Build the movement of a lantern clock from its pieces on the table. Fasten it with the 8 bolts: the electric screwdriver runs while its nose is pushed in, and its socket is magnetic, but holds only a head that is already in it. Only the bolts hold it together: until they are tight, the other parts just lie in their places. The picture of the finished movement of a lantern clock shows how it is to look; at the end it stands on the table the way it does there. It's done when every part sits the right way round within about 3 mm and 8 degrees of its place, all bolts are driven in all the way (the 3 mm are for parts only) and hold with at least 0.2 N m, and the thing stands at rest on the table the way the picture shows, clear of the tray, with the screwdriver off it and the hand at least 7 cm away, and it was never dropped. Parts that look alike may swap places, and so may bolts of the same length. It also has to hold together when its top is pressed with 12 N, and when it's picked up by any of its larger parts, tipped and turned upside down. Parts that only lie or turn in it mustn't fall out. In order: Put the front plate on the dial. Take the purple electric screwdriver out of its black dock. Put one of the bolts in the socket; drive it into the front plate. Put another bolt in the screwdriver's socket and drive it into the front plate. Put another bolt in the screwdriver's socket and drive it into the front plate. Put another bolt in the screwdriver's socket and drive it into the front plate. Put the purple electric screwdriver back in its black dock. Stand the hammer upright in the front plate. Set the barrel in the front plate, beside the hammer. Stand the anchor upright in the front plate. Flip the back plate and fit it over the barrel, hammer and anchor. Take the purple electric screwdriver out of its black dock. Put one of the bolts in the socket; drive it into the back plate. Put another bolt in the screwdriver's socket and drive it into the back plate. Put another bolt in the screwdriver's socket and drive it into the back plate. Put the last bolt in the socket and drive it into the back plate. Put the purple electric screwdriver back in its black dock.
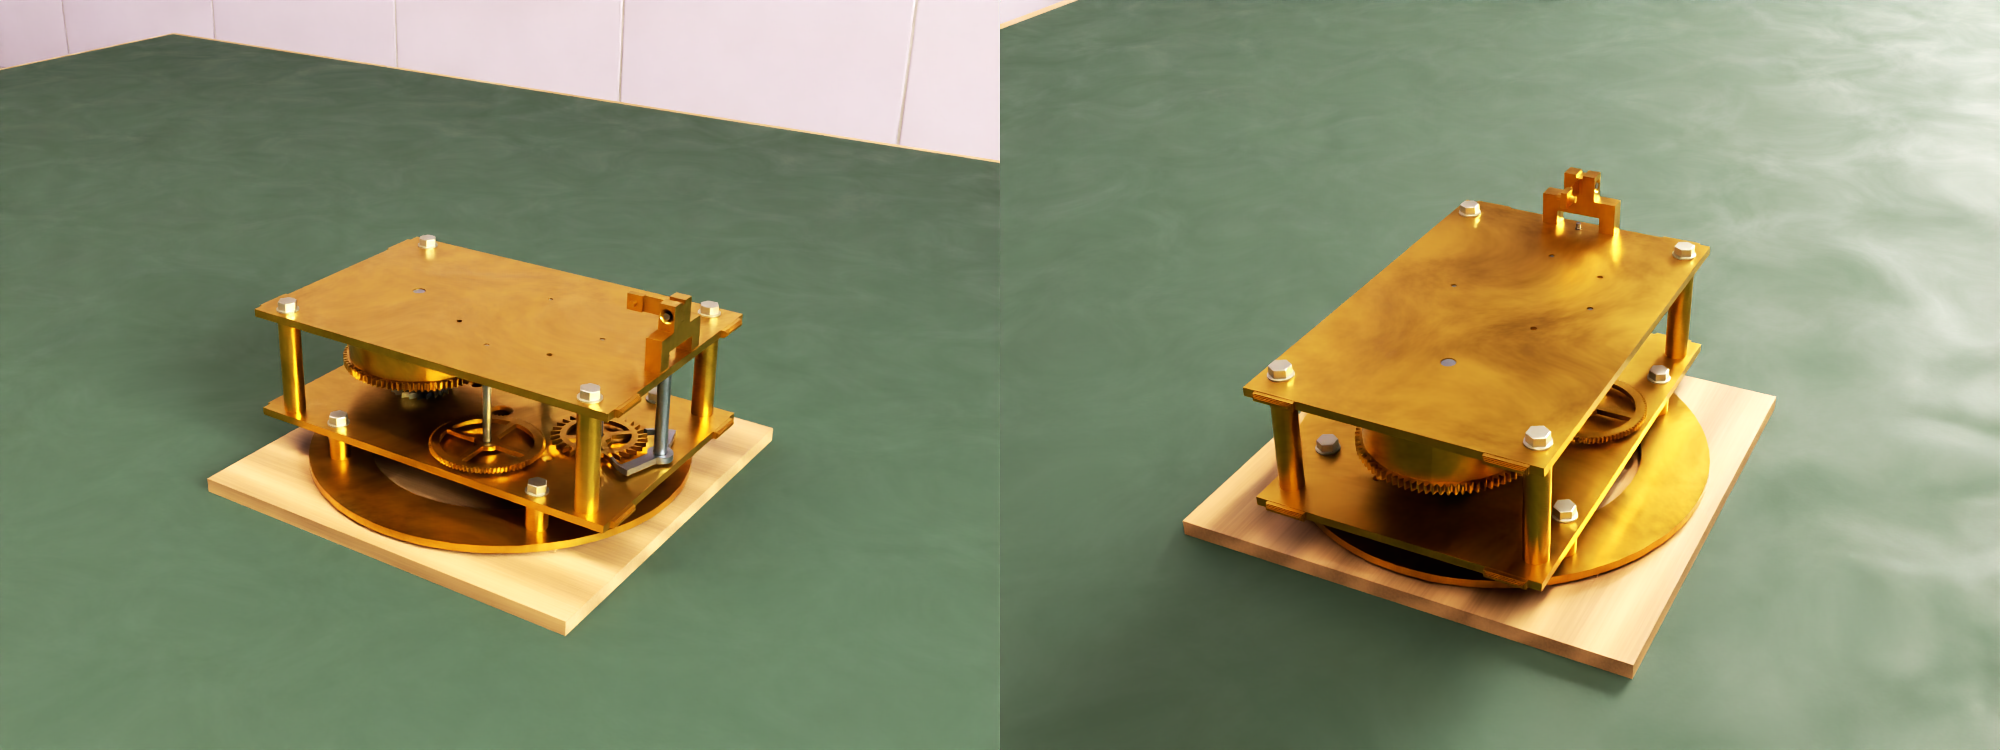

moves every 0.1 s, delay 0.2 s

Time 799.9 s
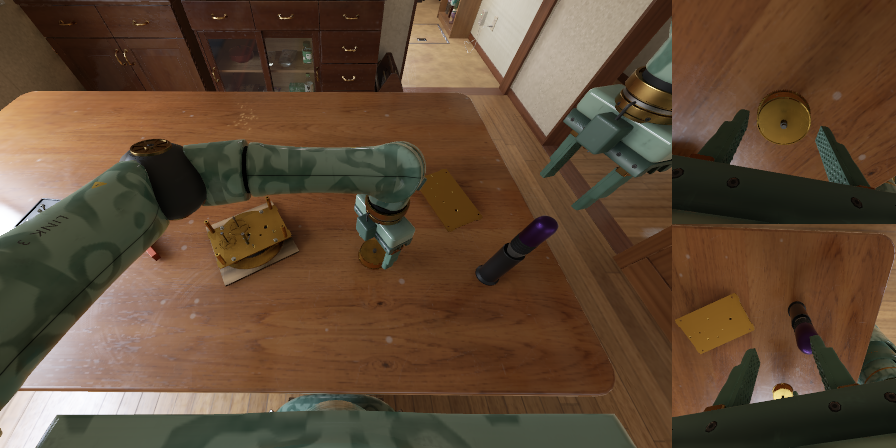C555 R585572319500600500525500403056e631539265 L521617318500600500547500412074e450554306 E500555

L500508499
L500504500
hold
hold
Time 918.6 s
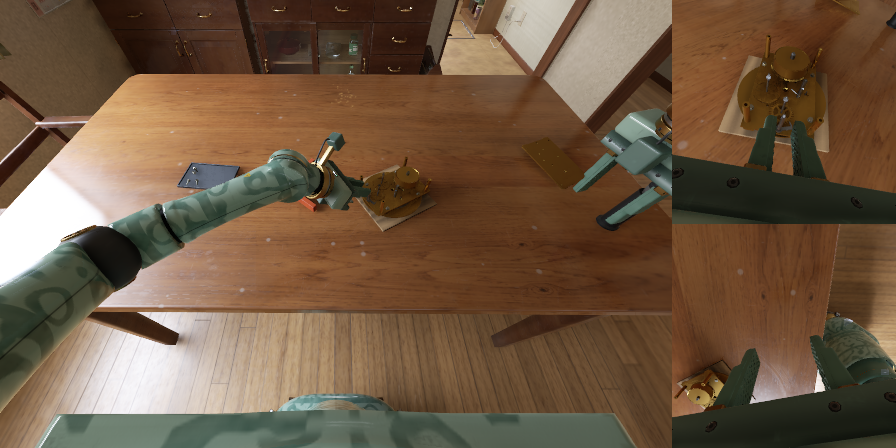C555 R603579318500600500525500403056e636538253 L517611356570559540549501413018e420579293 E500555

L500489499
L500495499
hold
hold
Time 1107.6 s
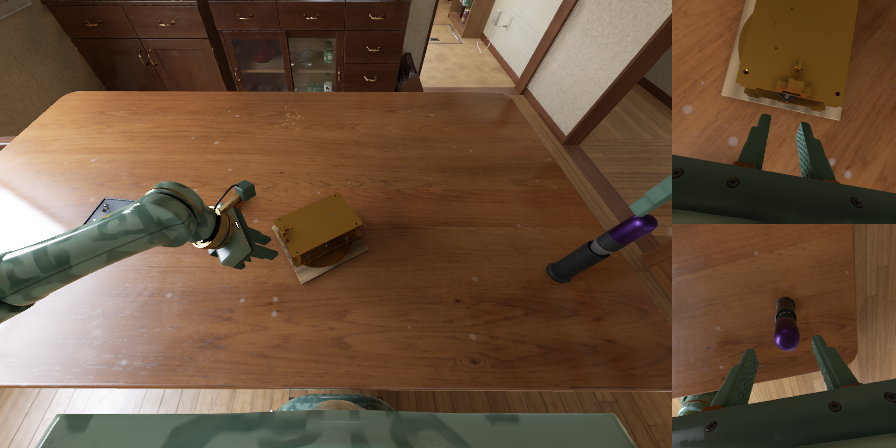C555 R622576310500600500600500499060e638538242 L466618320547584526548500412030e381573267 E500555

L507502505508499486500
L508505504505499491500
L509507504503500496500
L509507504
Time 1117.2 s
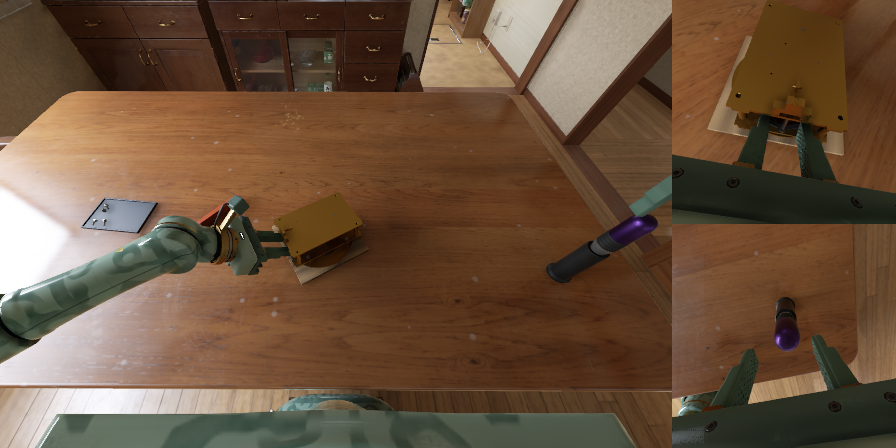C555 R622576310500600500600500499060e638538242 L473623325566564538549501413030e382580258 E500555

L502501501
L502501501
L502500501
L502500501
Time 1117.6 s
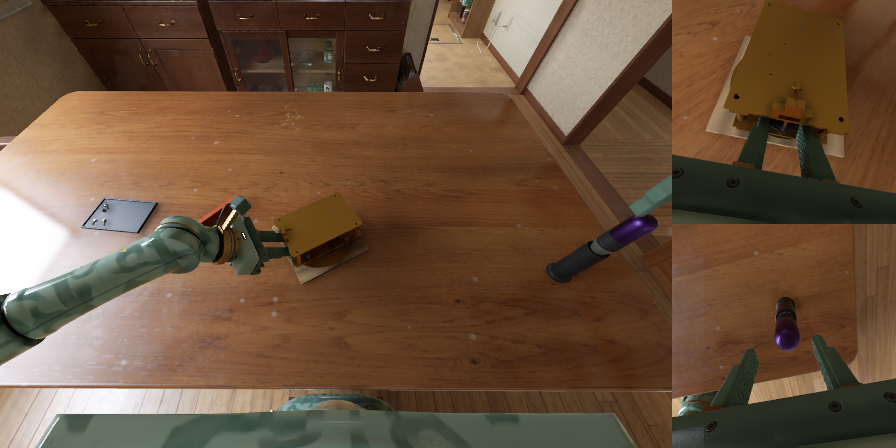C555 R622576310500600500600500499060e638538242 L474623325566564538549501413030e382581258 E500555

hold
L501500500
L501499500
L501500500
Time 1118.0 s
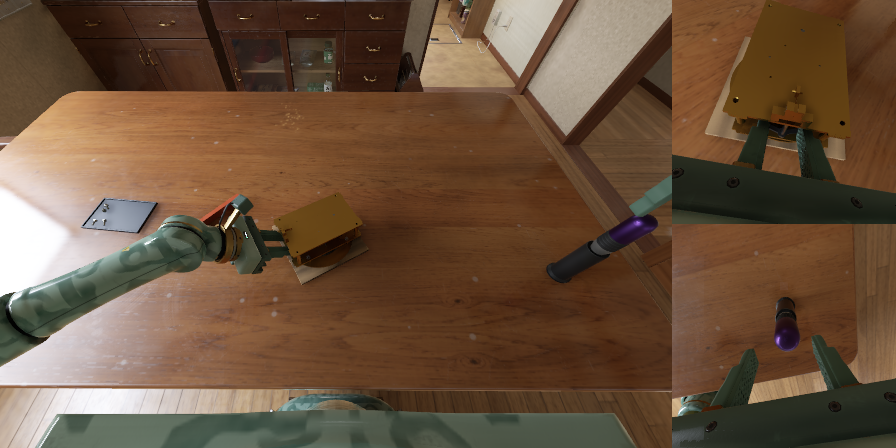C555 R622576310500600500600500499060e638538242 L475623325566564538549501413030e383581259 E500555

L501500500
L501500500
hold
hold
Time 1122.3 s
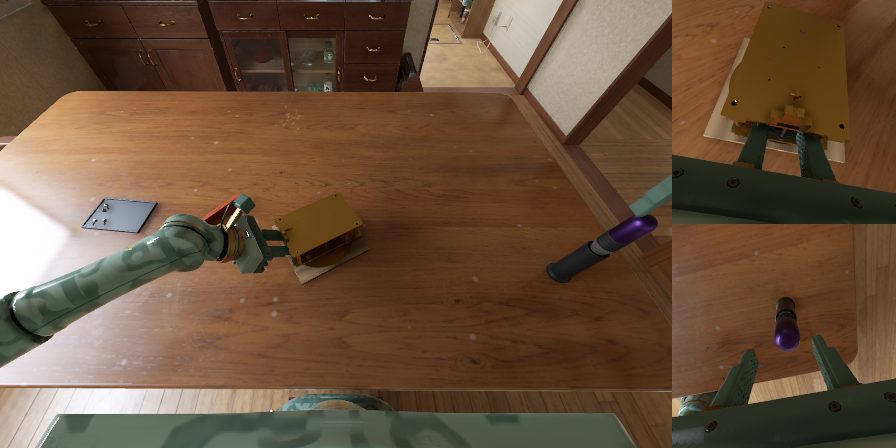C555 R622576310500600500600500499060e638538242 L475623326566565538549501413030e384582259 E500555

L494494496
L491491494
L488490493498500502540
L488490492496500506540
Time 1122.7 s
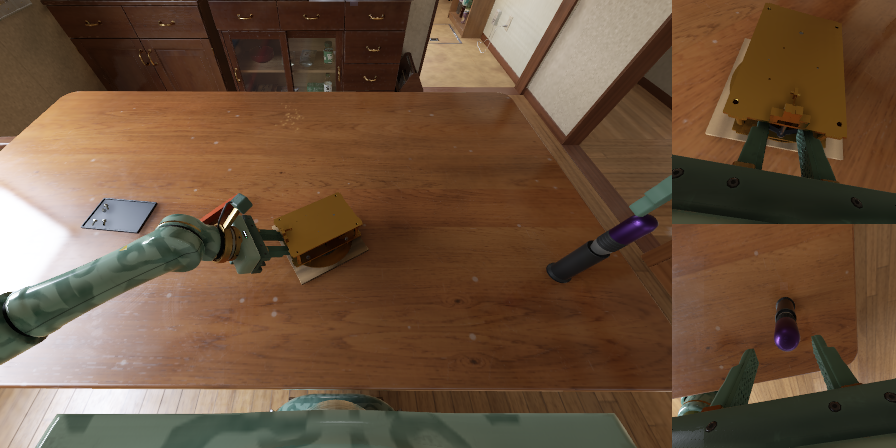C555 R622576310500600500600500499060e638538242 L474622325566564538549501413030e382581258 E500555

L489493493494500511540
L491497494491500515540
L492500495488500519540
L492501495487500523500
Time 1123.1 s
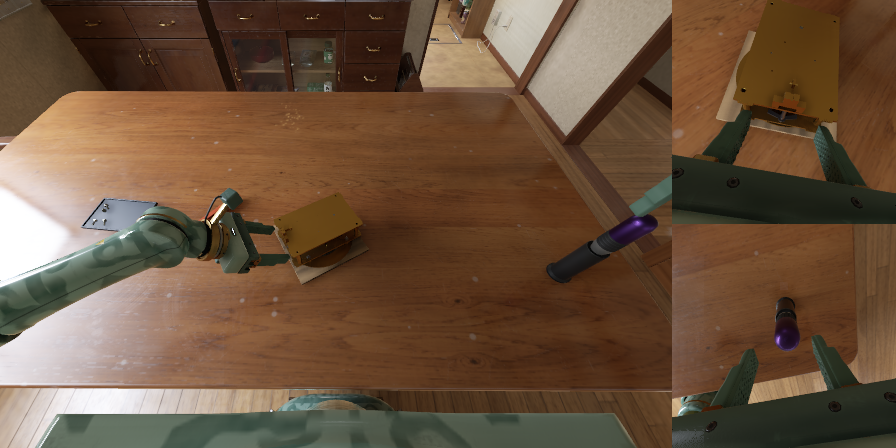C555 R622576310500600500600500499060e638538242 L469618322559574534549501413085e379575261 E500555

L492501496486501525500
L492501496485501525500
L492499496486500524500
L493498496489500521500
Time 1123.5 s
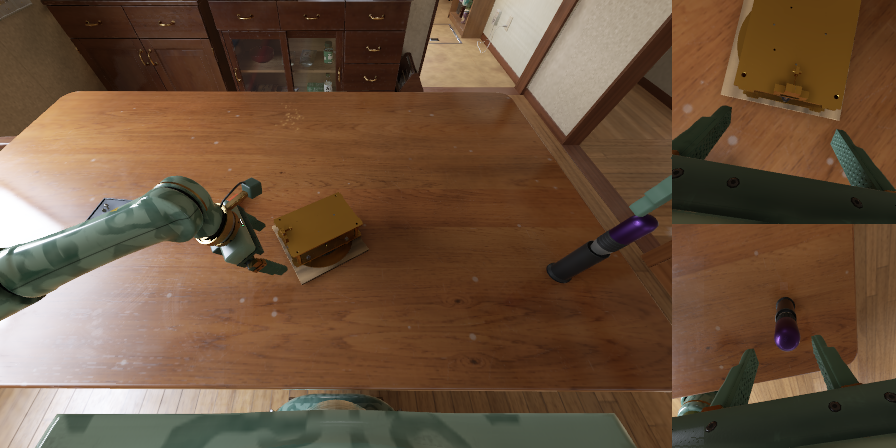C555 R622576310500600500600500499060e638538242 L466618320535591520549500413110e385573272 E500555

L495499497491500517500
L496500498493500512500
L498499499496500507500
L499499499498500503500
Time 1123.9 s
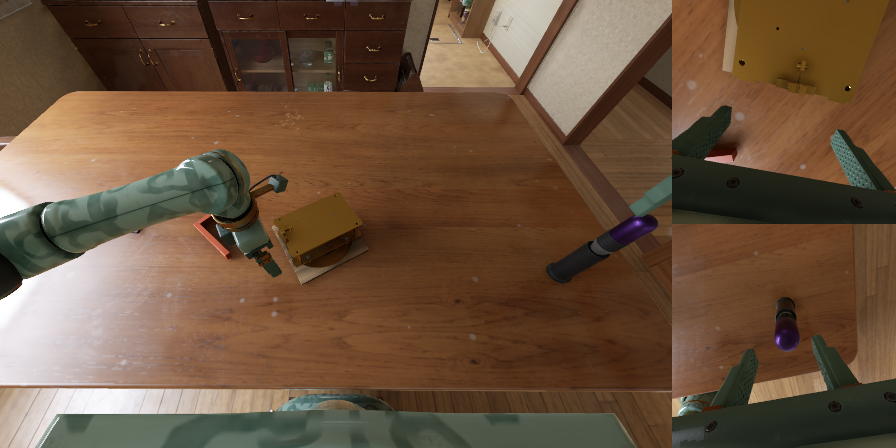C555 R622576310500600500600500499060e638538242 L463618318505600503549500413110e395566288 E500555

hold
hold
hold
hold
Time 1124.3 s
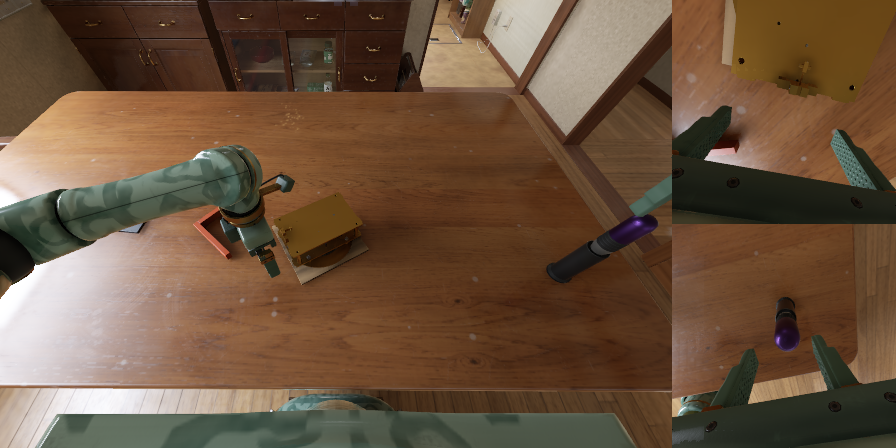C555 R622576310500600500600500499060e638538242 L463618318501600500549500413110e396565289 E500555

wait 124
L502499498500497500500
L505499495501493500500
L511498490502487500500
L516497484502480500500
L521496479503473499500
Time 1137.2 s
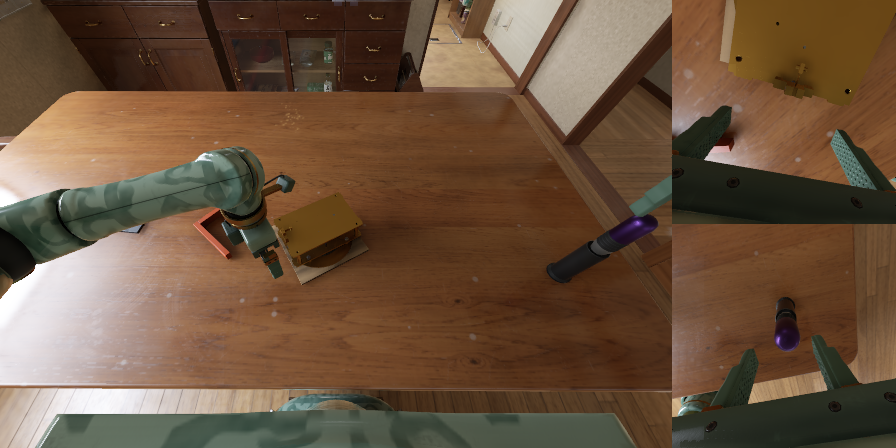C555 R622576310500600500600500499060e638538242 L464618317501600501555500416110e397565289 E500555

L525495475504468499500e515500510
L527495474504466499500
L528496476504466499500
L528499484503467499500
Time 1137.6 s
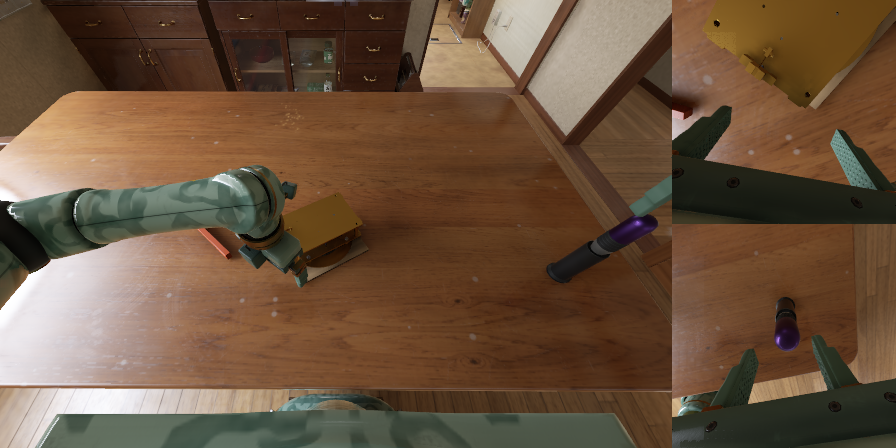C555 R622576310500600500600500499060e638538242 L474616308500600506584503445110e401565293 E500555

L527501494503468499500
L528504506503469499500
L530506517503469499500e535501511
L532507523504468499500
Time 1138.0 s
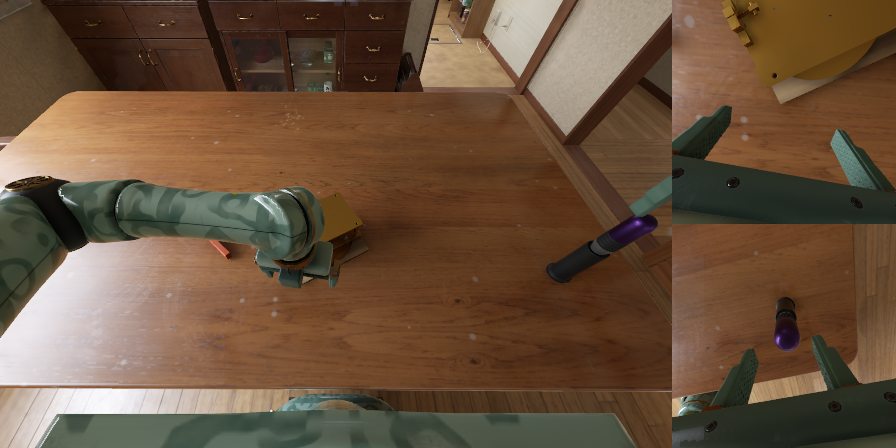C555 R622576310500600500600500499060e638538242 L485616303497599511599504490110e413562300 E500555

L532507524504468498500
L529506522504471498500
L525506519503475499500
L519505514503481499500
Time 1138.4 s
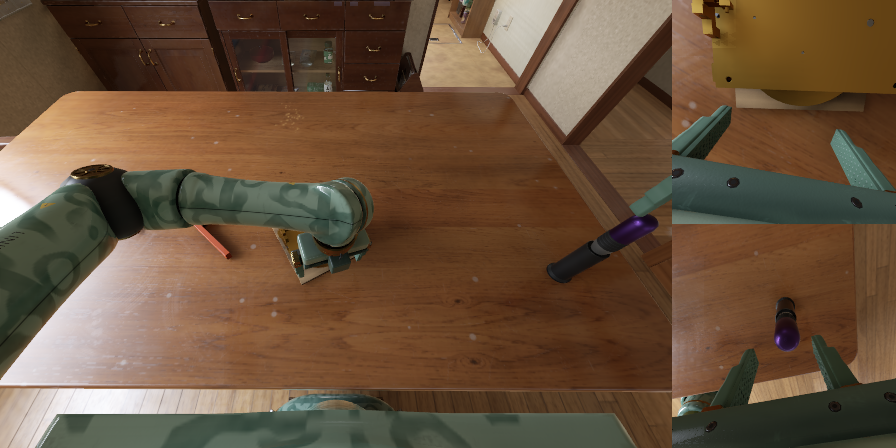C555 R622576310500600500600500499060e638538242 L500620313492599514591502540110e432562304 E500555

L513503509502487499500
L506501505501493499500
L502500502
hold
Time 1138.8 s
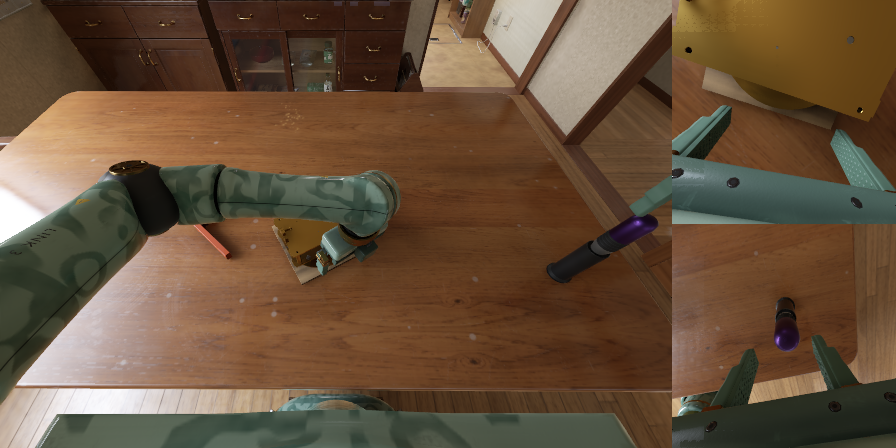C555 R622576310500600500600500499060e638538242 L506622317489598514581501558110e439561305 E500555

hold
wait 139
R500501500
R500504499
R501509499500500500488
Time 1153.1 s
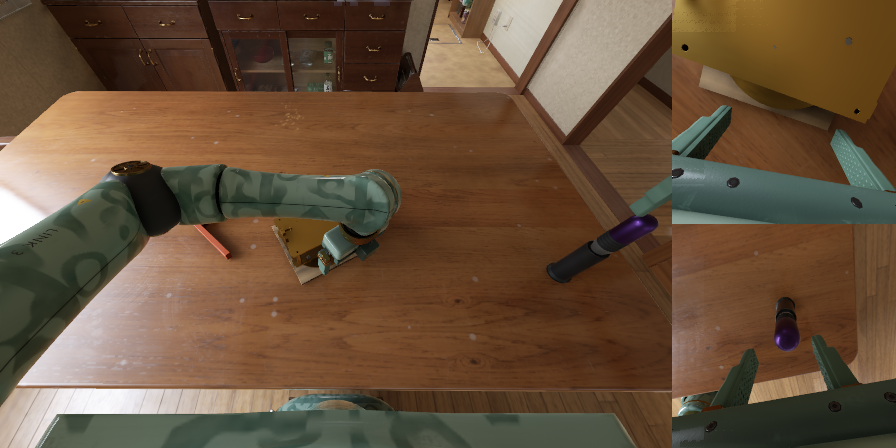C555 R622576310500600500600500499060e638538242 L506622317490598514581500559110e440561305 E500555

R502515499
R502521499
R502527498
R501530499
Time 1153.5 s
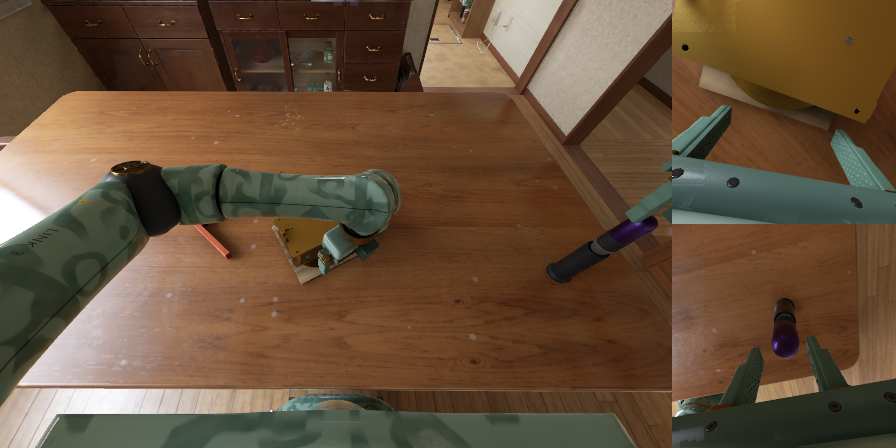C555 R623581310500600500600500499048e638538241 L506622317490598514581500559110e440561305 E500555

R500531500
R500528500
R500522499
R500515499
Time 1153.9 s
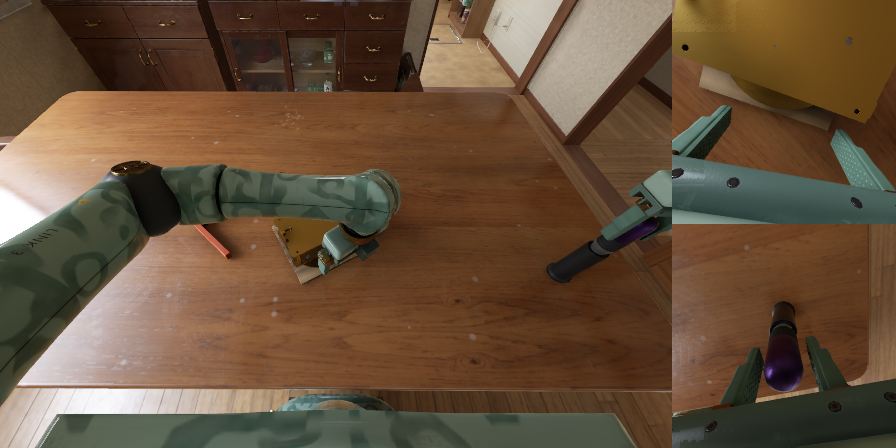C555 R623595310500600500600500499048e638539240 L506622317490598514581500559110e440561305 E500555

R500509499
R500504500
hold
hold
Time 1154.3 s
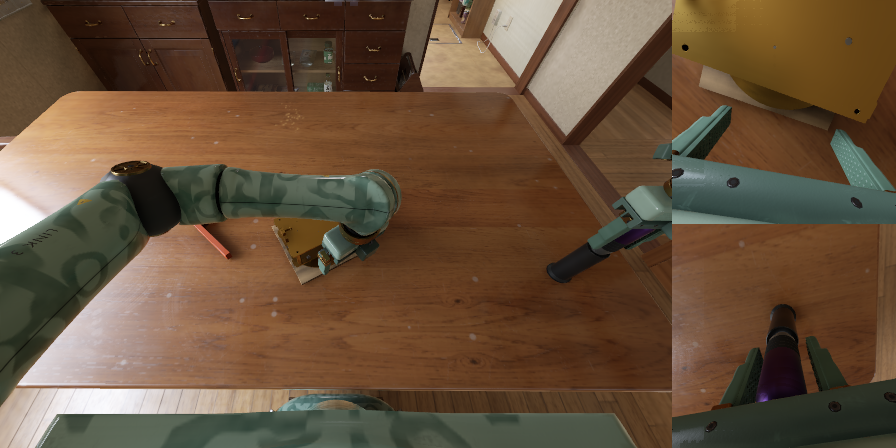C555 R623600309500600500600500499048e638539240 L506622317490598514581500559110e440561305 E500555

R499499500500500500460
R499499500500500500460
R500499500500500500464
hold
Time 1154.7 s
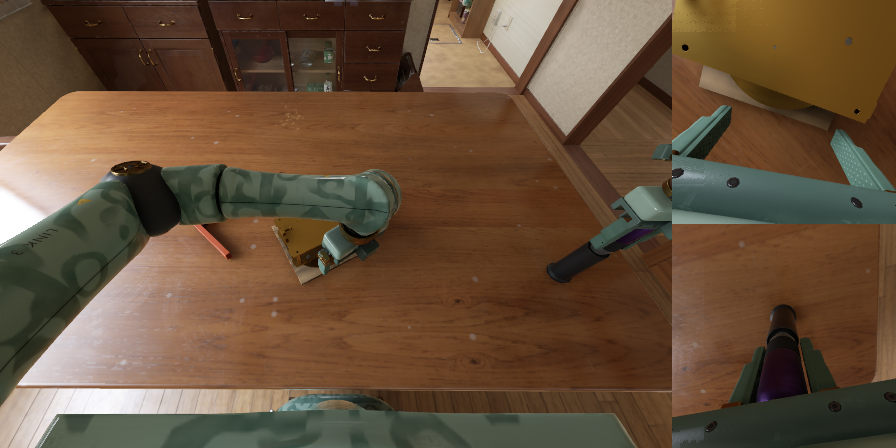C555 R623600309500600500600500499034e638540240 L506622317490598514581500559110e440561305 E500555

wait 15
R501497500
R500492500
R500484500
R500475499
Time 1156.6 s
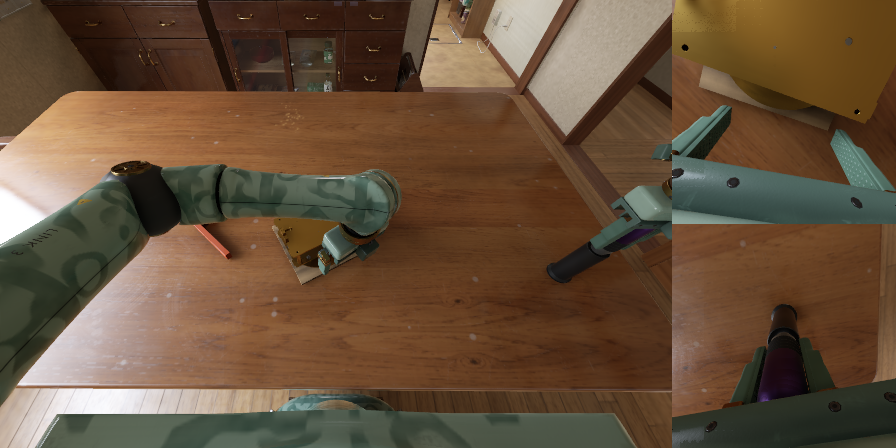C555 R623599310500600500600500499034e638540240 L506622317490598514581500559110e440561305 E500555

R501467498
R501461498
R500459498
R499460498
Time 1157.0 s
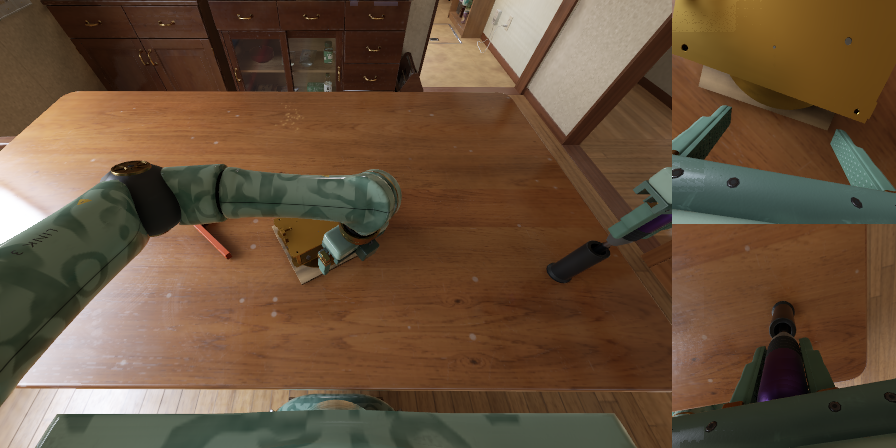C555 R623587309500600500600500499034e638537239 L506622317490598514581500559110e440561305 E500555

R499463499
R499470499
R499479499
R499488499
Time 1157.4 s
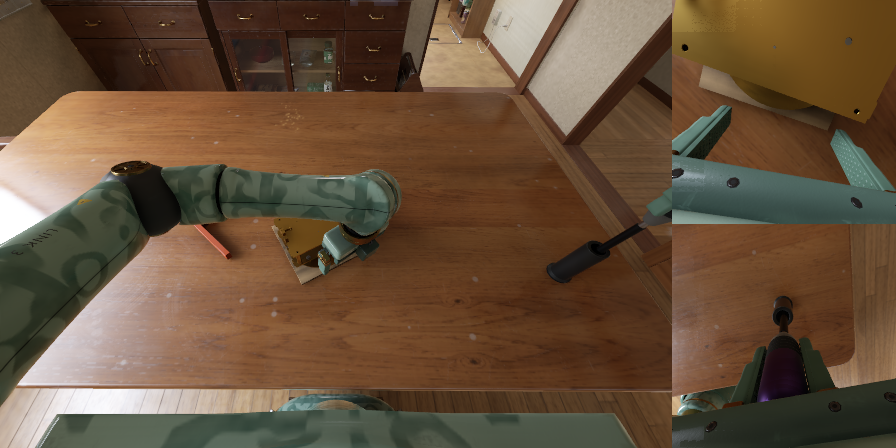C555 R623572309500600500600500499034e638537242 L506622317490598514581500559110e440561305 E500555

hold
hold
hold
hold
R500498499
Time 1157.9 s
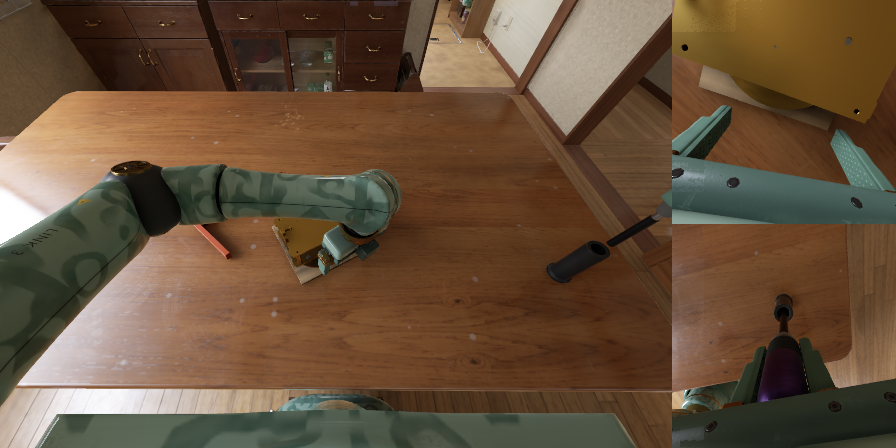C555 R623569309500600500600500499034e638538243 L506622317490598514581500559110e440561305 E500555

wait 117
R497499500500497500500 L500498500
R492499501500491500500 L500495500
R486498503500483500500 L499489500e499497501
R479498504500475500500 L498484500
R472498505500467500500e497501513 L494480500
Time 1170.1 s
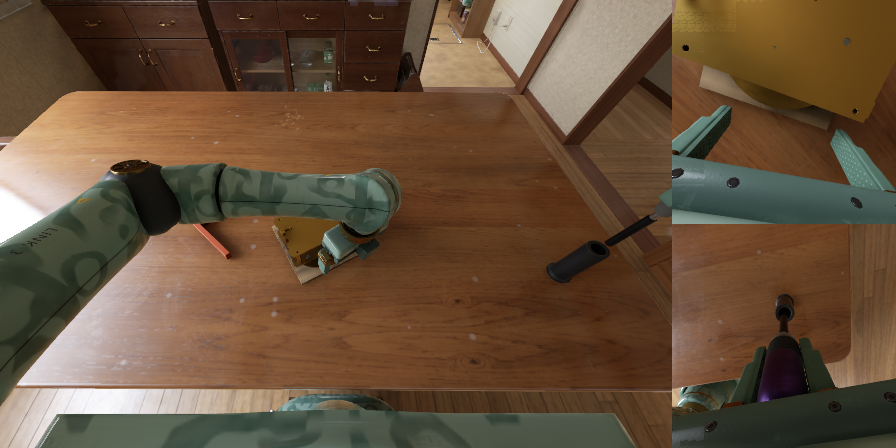C555 R621569309500600500600500508034e637539244 L506620317490598514581500559110e440560305 E500555

R466498506500460500500 L488477503500501500500
R464497507501458500500e496498519 L479477504499502499500
R465498507500459500500 L471480504498502499500
R466498507500459500500 L464484506498503500500
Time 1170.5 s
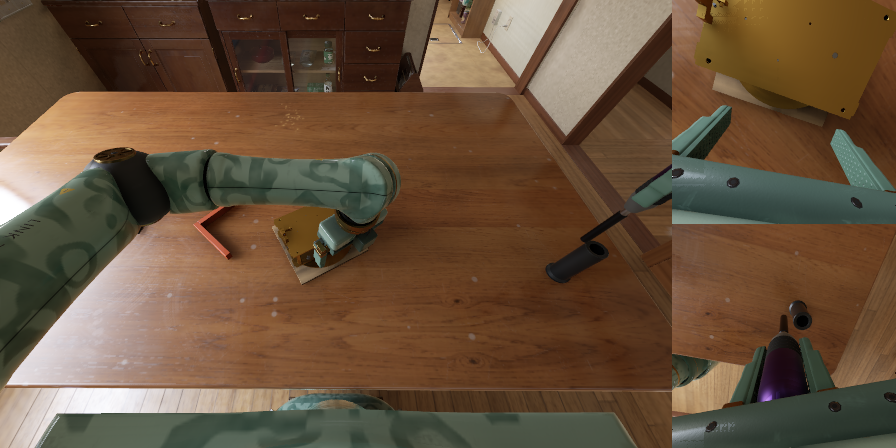C555 R612569312500600500587500549034e636540250 L504614318490598515581500558110e437557306 E500555

R464498506500457501500e492495521 L460487508498503500500
R463498505500456501500 L457492508498503500500
R463497506501456500500 L455495509498503499500e459501486
R464498506500457500500 L456498509498503499500
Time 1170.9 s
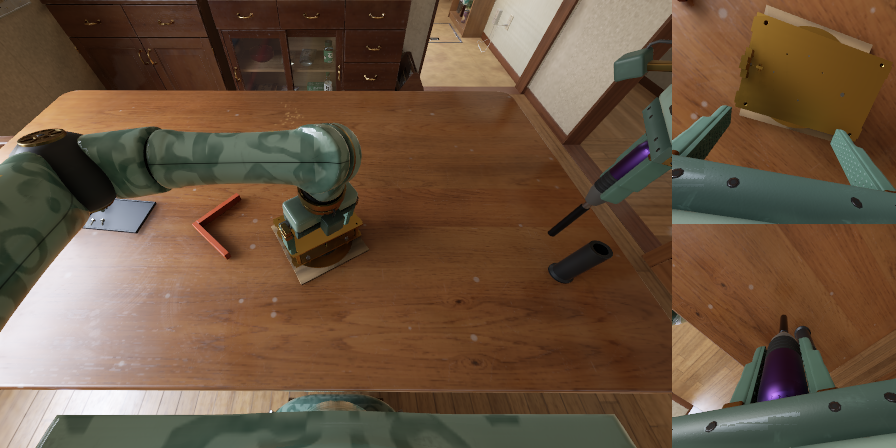C555 R598568314500600500543500590034e633538258 L490605320492599512584500555110e422551306 E500555

R466498506500459500500 L458499509498503500500
R466498506500459501500 L458500509498503500500
R465498506500457501500 L456501508498503500500e467505479
R464497507500457500500 L454502509498503499500
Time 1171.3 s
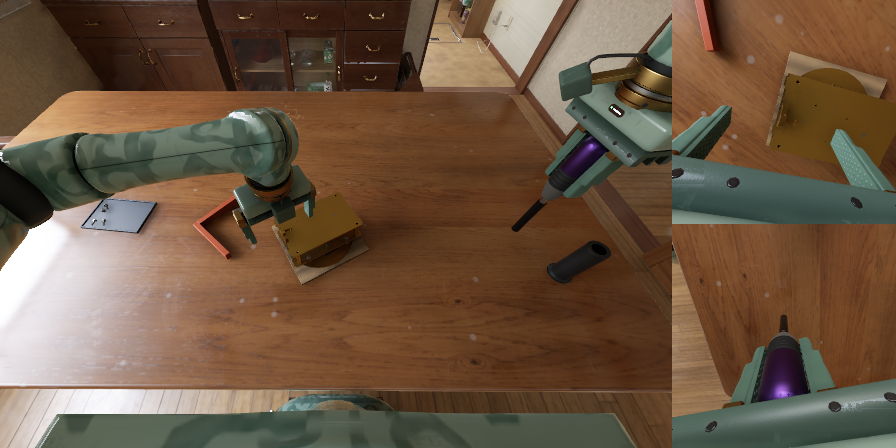C555 R583568318500600500481500598034e629537269 L472604325494599510586500551110e406552299 E500555

R466497507501459500500 L454502510498503499500
R467497506501459501500 L456501510499503500500
R467498505500457501500 L458501509499503500500
R466498505500457500500 L459501508499503499500
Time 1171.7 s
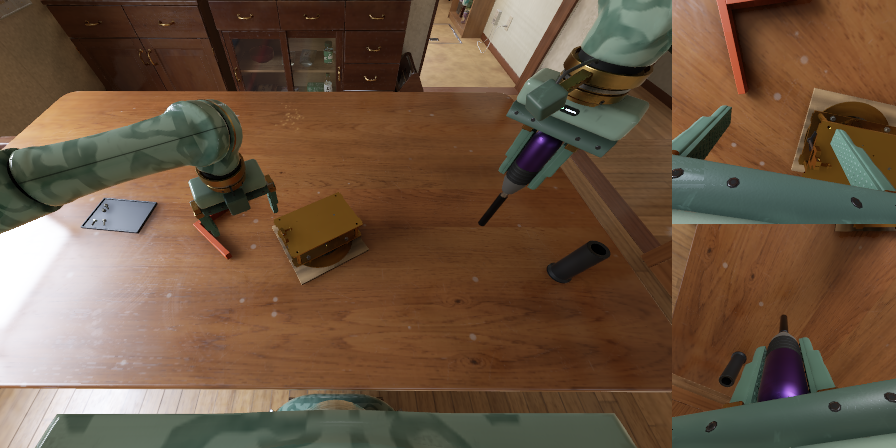C555 R567568323500600500422500563034e620535282 L450606330496600507589501546110e389553288 E500555

R467498506500459500500 L457502509498503499500
R466497506500459500500 L456503509498503500500
R464497507500458501500 L455503508499503500500
R462496507501456501500 L457502508499503499500
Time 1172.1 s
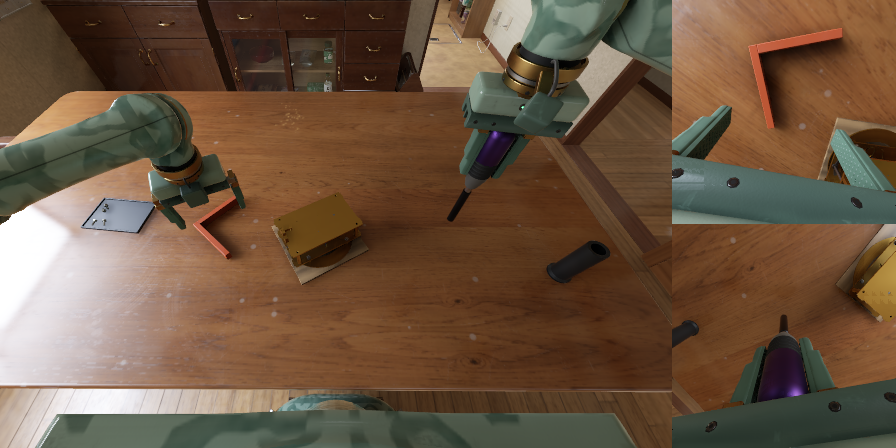C555 R554568326500600499401500513034e613532289 L435606333497600505591500542110e383553282 E500555

R462497506501456501500 L459502508499503499500
R463497506500457500500 L460503509499503499500
R465498506500459500500 L458505508499504499500
R465499506500459501500 L459506508499503500500
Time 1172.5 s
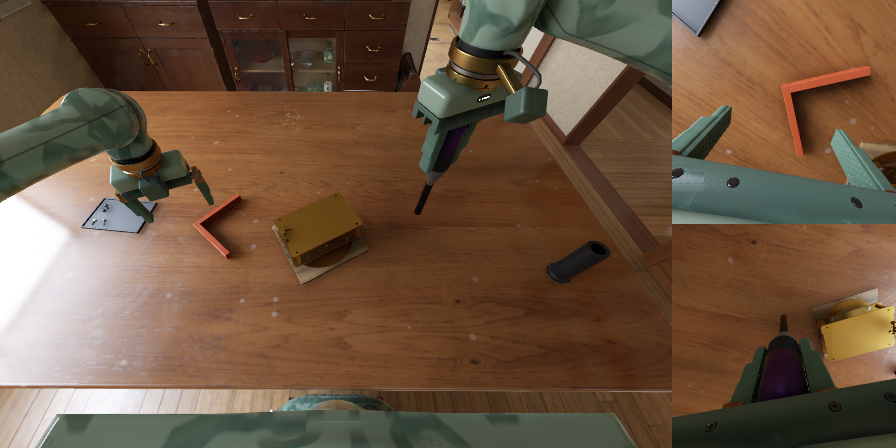C555 R535567329500600499417500445034e598526299 L414608338499600503593500537110e377552274 E500555

R465498505500457501500 L466507506499502500500
R468498505501459501500 L476506505499502500500
R472498504501466501500 L484504503
R479498503500475500500 L492502501
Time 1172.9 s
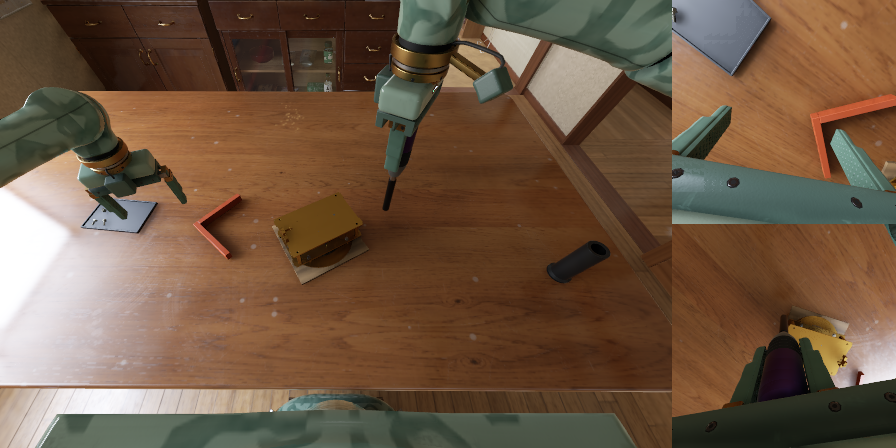C555 R521567331500600499457499410034e589523303 L400610341500600501594500534110e376552272 E500555

R487498501500483500500 L497500500
R493498500500491501500
L501499499500500500500
R500498500500499500500
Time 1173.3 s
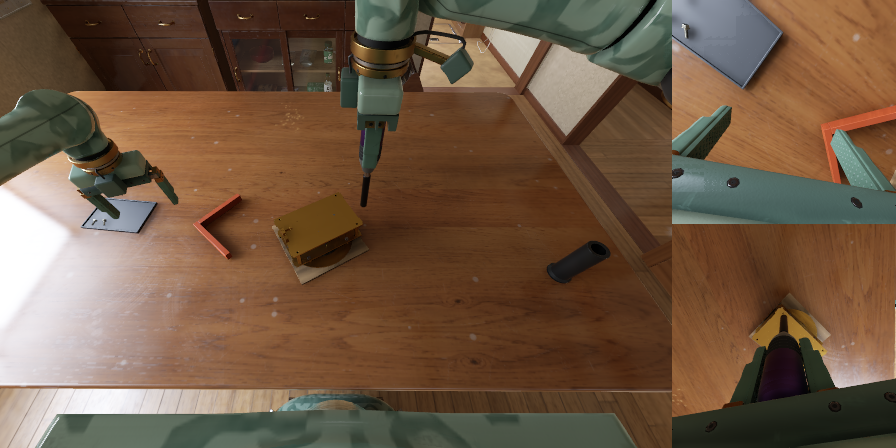C555 R511566332500600499498499400034e580520305 L396612342500600500595500533110e376553272 E500555

hold
hold
hold
hold
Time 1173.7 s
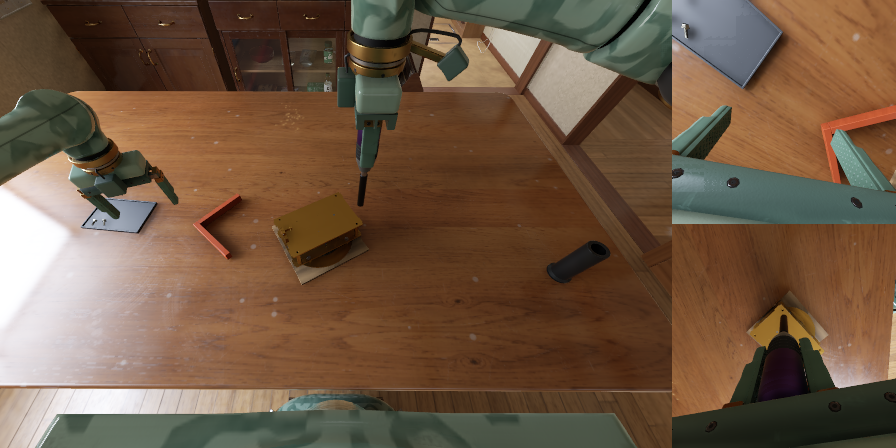C555 R511566333500600499499499400034e579520305 L396612342500600500595500532110e376553272 E500555

hold
hold
hold
hold
R500499499
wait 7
B500505500
B501515500
L498500500 B501528500
B502539500
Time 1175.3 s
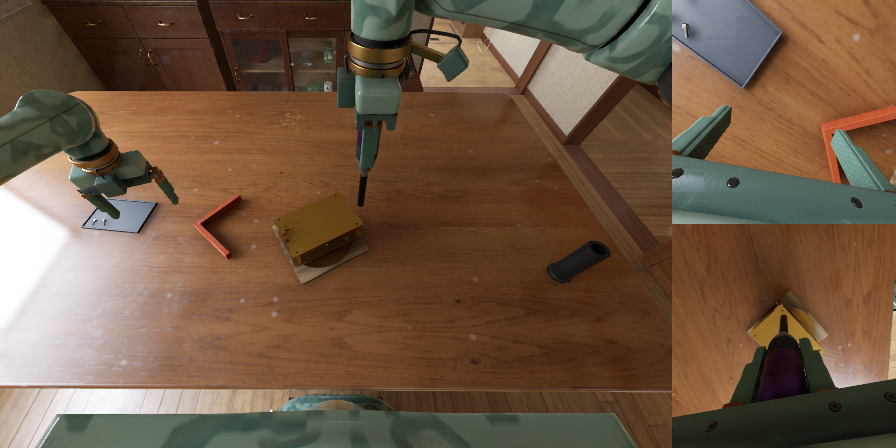C555 R511566333500600499499499400034e577520305 L395611342500600500595500533110e373553272 E500555

B502546500
B502548500
B502546499
B502539499
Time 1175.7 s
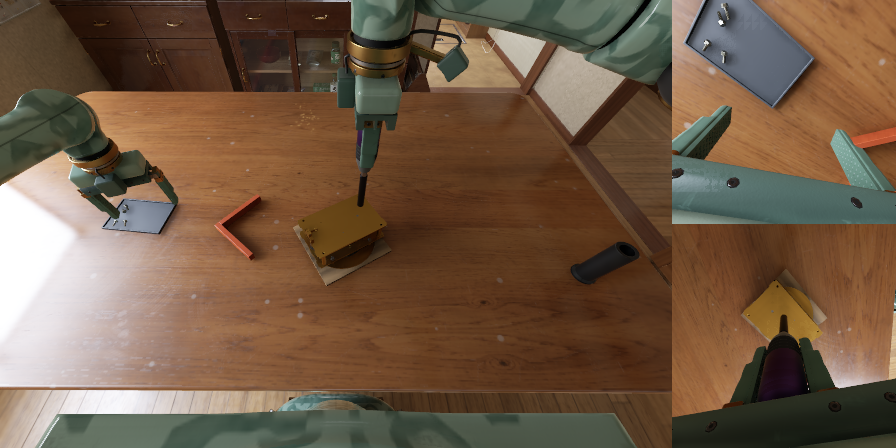C555 R511566333500600499499499400034e579520305 L396612342500600500595500532110e376553272 E500555

B501527500
L502499499 B501514500
hold
hold
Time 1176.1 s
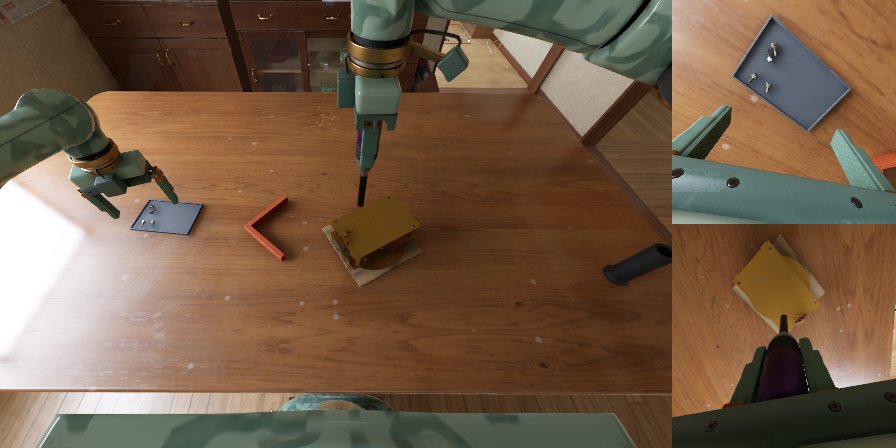C555 R511566333500600499499499400034e580520305 L396612342501600500595499532110e377553272 E500555

hold
hold
hold
hold
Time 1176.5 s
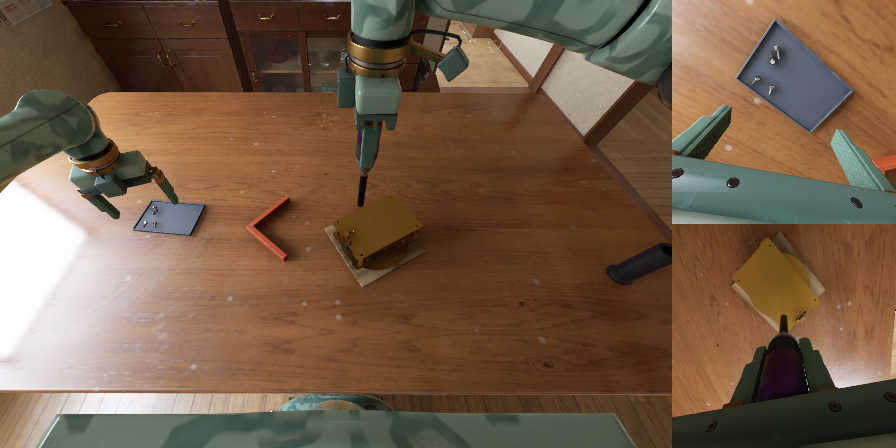C555 R511566333500600499499499400034e579520305 L395612342500600500595500532110e375553272 E500555

hold
hold
hold
hold
hold
